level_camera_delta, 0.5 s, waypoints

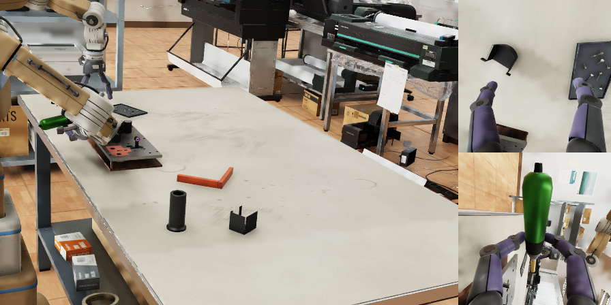R -456 606 1937, -62 15 77, -13 -99 9, 27, tips 0 -22 145, 0 22 146. L -438 630 2294, 0 100 0, 64 0 77, 126, tips 0 75 146, 0 -74 147. Base. Camera 1457, 3 33 94, 100 -8 0

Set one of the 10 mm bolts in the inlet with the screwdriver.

R498500500500500500486t500528487i500460478 L498500502500500500500t500499500i500500500 B484596416
